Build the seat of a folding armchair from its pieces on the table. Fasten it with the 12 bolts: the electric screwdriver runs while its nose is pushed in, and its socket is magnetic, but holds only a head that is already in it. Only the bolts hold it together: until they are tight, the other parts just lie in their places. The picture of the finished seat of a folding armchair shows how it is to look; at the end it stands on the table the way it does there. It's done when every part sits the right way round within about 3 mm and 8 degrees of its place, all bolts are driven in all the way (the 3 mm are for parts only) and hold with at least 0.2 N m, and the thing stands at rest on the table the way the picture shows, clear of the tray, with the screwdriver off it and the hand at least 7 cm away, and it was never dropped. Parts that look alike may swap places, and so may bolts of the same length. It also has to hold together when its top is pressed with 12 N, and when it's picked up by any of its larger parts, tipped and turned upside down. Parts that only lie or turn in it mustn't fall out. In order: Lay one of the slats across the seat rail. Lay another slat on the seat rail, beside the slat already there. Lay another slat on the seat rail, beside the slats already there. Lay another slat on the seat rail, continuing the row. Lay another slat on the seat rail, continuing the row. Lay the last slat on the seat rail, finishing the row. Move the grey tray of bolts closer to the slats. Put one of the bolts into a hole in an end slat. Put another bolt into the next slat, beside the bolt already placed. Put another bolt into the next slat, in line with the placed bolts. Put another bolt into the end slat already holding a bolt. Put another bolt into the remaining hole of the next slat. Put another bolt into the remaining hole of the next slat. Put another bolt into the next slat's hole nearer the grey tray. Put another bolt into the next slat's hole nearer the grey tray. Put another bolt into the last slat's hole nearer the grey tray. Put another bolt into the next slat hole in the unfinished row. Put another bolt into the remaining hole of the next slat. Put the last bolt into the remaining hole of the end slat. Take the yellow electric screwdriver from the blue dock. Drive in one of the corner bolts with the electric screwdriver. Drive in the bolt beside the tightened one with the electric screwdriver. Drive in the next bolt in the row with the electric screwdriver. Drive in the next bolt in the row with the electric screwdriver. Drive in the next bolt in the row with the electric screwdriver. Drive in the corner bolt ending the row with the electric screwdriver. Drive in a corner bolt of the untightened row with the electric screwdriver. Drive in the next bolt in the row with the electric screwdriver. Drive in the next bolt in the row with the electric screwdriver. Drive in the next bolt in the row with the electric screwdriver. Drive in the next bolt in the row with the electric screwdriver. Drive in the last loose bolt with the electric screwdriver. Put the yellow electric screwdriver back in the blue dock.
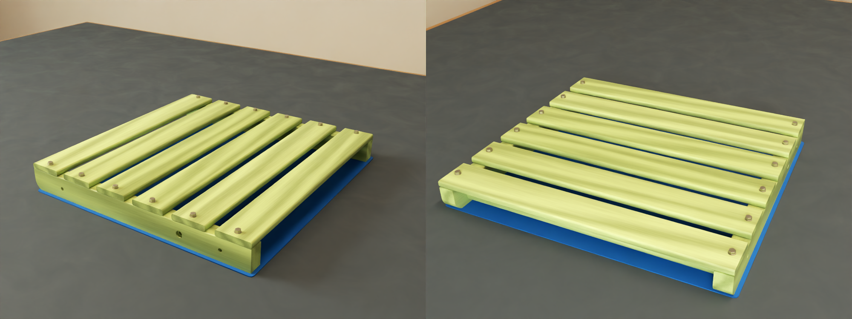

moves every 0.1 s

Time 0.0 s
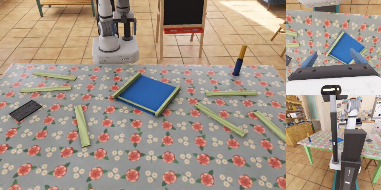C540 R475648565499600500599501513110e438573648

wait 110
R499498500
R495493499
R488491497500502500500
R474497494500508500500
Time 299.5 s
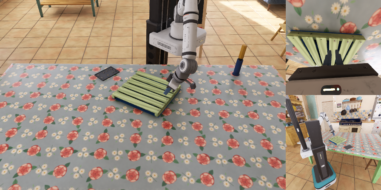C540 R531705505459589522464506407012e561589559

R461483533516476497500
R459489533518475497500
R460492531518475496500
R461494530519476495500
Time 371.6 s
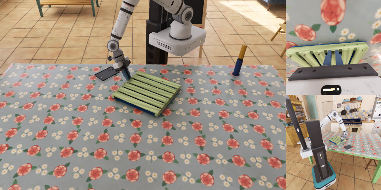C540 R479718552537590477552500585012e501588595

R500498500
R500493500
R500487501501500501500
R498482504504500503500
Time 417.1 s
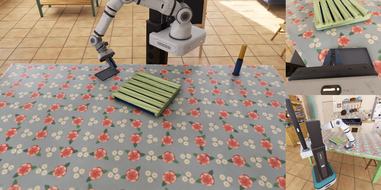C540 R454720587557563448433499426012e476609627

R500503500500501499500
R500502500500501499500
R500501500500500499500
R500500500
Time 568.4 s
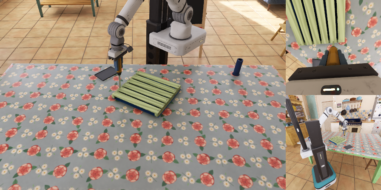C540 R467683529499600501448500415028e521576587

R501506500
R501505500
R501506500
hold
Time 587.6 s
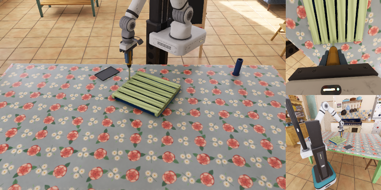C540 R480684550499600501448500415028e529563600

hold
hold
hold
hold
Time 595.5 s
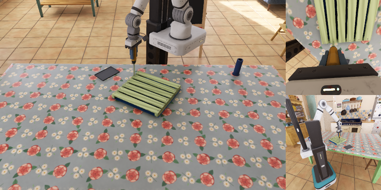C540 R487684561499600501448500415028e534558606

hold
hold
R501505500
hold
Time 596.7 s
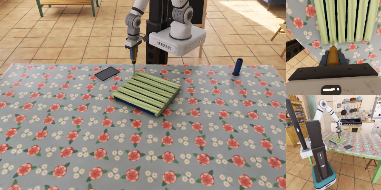C540 R488684561499600501448500415028e533558606

hold
R501505499
hold
hold
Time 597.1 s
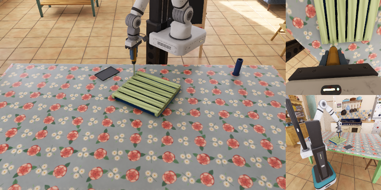C540 R487685561499600501448500415028e533558606

R501505500
hold
hold
hold
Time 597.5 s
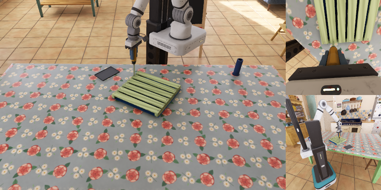C540 R487685561499600501448500415028e533558606

hold
hold
hold
hold
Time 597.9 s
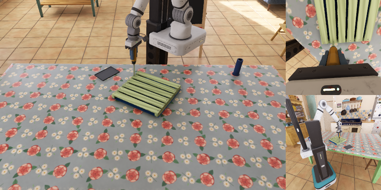C540 R487685561499600501448500415028e533558606

hold
R501503499
R501498500
R502491501
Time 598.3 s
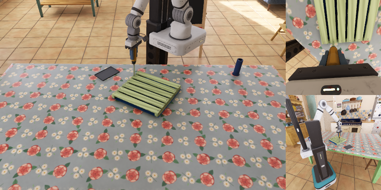C540 R487684561499600501448500415028e534558606

R506485508
R511482515
R514487522
R515496524
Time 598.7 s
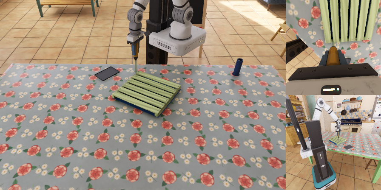C540 R491679567499600500448500415028e539554612

R512502519
R508504511
R504503504
hold
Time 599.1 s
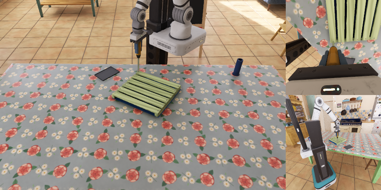C540 R495680572499600500448500415028e541553615

hold
hold
R500499500
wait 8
R500501500
R500503501
R500505501
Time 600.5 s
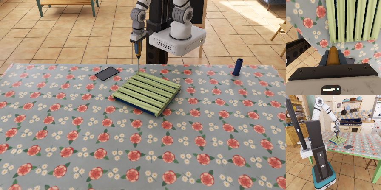C540 R495681572499600500448500415028e540553615

R500505501
R501505500
R501505500
R500505500
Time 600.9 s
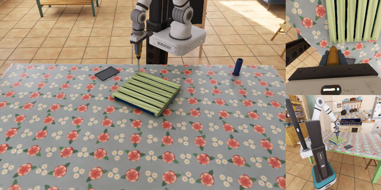C540 R495682572499600500448500415028e539553614

hold
hold
R502504501
hold
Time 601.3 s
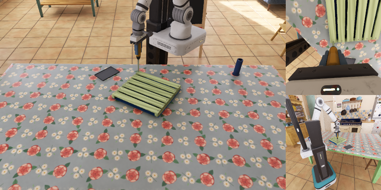C540 R494683572499600500448500415028e539554614

R501504500
R501504500
hold
hold
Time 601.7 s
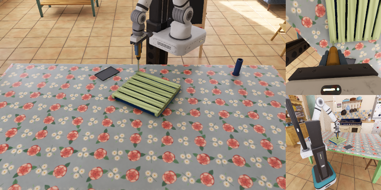C540 R494683572499600500448500415028e539554613

R501504500
hold
R501504500
R501504500
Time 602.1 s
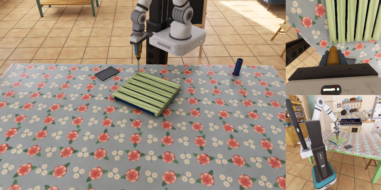C540 R494684572499600500448500415028e539554613

R501505500
hold
hold
hold
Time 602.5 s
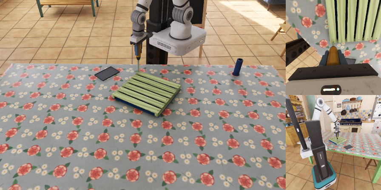C540 R494684572499600500448500415028e539554613

hold
R501504500
R501505500
hold
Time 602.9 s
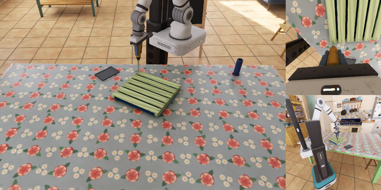C540 R494684572499600500448500415028e539554613

hold
hold
hold
hold
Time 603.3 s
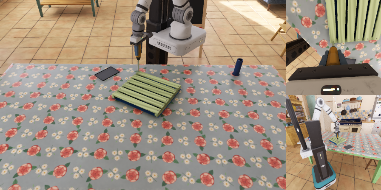C540 R494684572499600500448500415028e538554613

hold
R501505500
hold
hold
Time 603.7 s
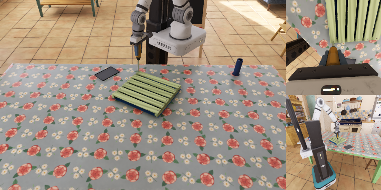C540 R494684572499600500448500415028e538554613

hold
hold
hold
hold
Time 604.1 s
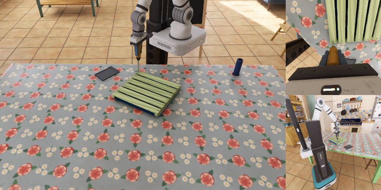C540 R494685572499600500448500415028e538554613

hold
R501505500
hold
hold
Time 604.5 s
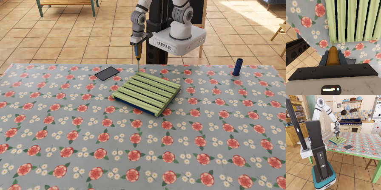C540 R494685572499600500448500415028e538554613

hold
hold
hold
hold
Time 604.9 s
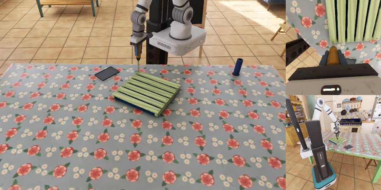C540 R494685572499600500448500415028e538554613

hold
hold
hold
hold
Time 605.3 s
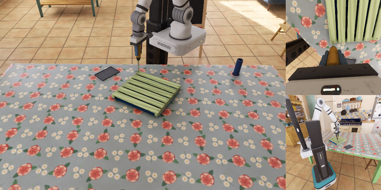C540 R494685572499600500448500415028e538554613

hold
hold
hold
hold
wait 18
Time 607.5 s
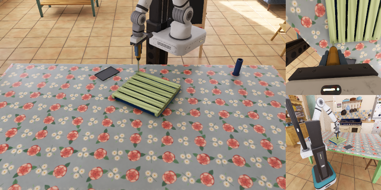C540 R494685572499600500448500415028e538554613

hold
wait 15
R501503500
R501497500
R503489500
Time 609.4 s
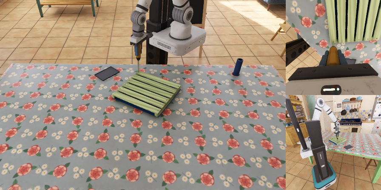C540 R494684572499600500448500415028e539554613

R511483500500498499500
R521478501500494499500
R535480501500491500500
R545484501500489500500
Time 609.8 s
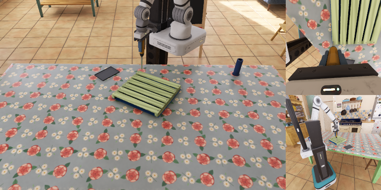C540 R500678573499600500452500412028e547550618

R551488501500487500500
R552489502500485499500
R552491502500485499500
R553491501500484499500
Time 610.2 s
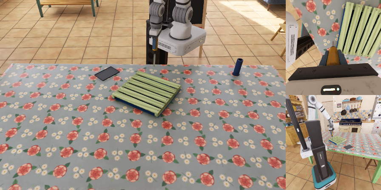C540 R523673573499600500472500404028e559547627

R553490501500484499500
R554489501500483499500
R554490501499483499500
R554491501500482499500
